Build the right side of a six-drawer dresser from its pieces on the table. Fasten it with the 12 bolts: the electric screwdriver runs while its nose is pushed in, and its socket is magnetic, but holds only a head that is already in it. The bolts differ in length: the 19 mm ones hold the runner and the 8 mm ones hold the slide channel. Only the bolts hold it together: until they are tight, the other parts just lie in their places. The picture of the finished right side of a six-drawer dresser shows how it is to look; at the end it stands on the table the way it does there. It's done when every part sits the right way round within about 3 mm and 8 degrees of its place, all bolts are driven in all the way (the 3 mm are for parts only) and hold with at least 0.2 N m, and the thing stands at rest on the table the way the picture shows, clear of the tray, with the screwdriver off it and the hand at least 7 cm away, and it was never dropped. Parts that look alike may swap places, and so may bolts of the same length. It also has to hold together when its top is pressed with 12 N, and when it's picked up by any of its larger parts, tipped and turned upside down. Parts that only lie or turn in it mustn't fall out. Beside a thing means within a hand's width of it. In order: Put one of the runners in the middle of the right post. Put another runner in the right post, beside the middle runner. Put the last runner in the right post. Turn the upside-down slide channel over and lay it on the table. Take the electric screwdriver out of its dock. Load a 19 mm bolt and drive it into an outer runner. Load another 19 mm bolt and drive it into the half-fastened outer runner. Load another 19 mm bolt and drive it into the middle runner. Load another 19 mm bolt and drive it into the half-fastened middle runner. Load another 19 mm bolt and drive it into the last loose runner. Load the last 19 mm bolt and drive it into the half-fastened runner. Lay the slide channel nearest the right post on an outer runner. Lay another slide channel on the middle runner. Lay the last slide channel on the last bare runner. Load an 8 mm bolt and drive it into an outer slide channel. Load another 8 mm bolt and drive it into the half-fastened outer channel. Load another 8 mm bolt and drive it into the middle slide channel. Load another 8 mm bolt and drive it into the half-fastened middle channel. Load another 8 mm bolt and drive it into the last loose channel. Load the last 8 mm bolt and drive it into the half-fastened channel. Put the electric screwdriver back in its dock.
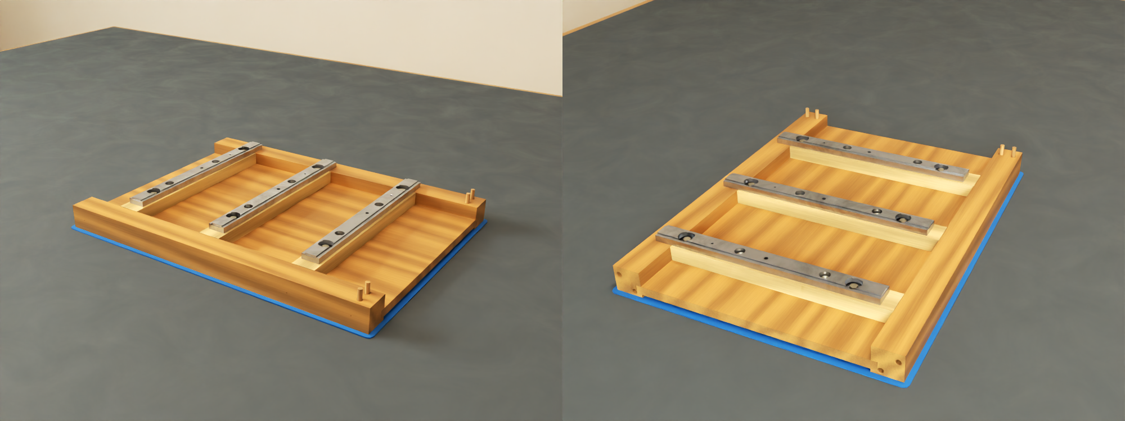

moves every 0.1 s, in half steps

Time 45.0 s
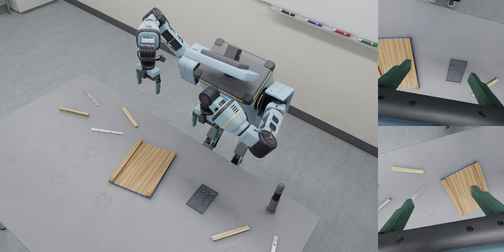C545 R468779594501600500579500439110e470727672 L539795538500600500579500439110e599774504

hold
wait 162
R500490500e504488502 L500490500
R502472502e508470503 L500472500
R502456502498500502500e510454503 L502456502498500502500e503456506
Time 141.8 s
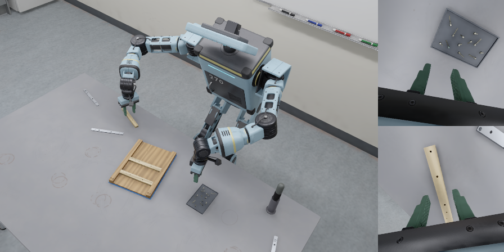C545 R436858629501600500416501446044e446787704 L534846509500600500462500408040e607772531

R500544502
R500526500
R500512502
R500506502
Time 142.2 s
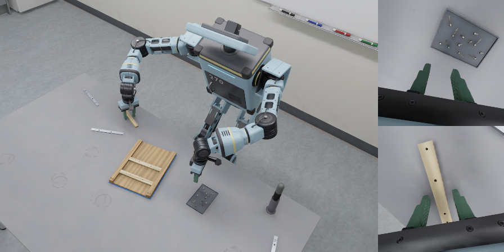C545 R436865630501600499416501446044e447789703 L534846509500600500462500408040e607772531

hold
hold
hold
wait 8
R500500500500498500460
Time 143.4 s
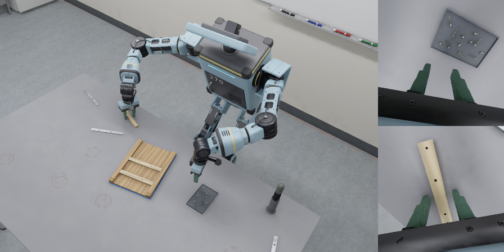C545 R436865630501600499416501446044e447789703 L534846509500600500462500408040e607772531

R500500500500498500460
R500500500500500500460
hold
hold
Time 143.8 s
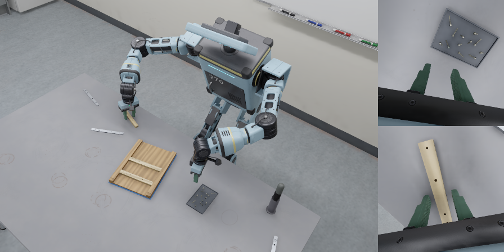C545 R436865630501600499416501445034e447789703 L534846509500600500462500408040e607772531

R500500500500500500460
hold
hold
R500498500
R500488500
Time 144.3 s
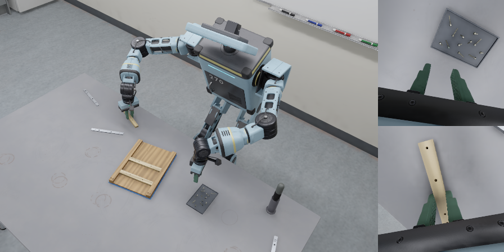C545 R436865630501600500416501445020e447789703 L534846509500600500462500408040e607772531

R500476498
R502460496
R508452487500496500500
R520460466500490500500
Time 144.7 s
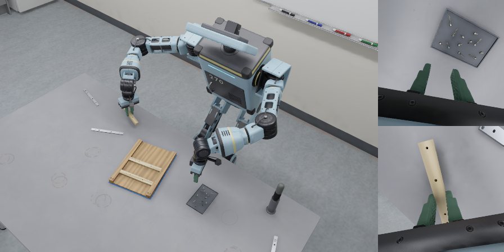C545 R437857629501600499417500444020e446787704 L534846509500600500462500408040e607772531

R533474444502486500500e492498451
R544486425502482500500
R551494414500480500500
R553498412500478500500
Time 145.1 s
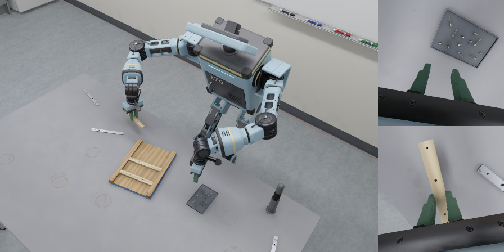C545 R446854613501600500425501434020e445789690 L534846509500600500462500408040e607772531

R553498410500478500500
R551498412498478500500
R551498410498478500500
R551496410500478500500
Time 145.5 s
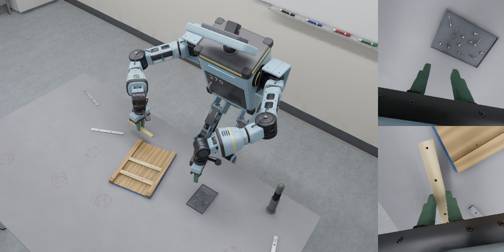C545 R458853593501600500437501422020e448792670 L534846509500600500462500408040e607772531

R553496412500478502500
R553496412498478502500
R551496412498478500500
R549498415500478500500
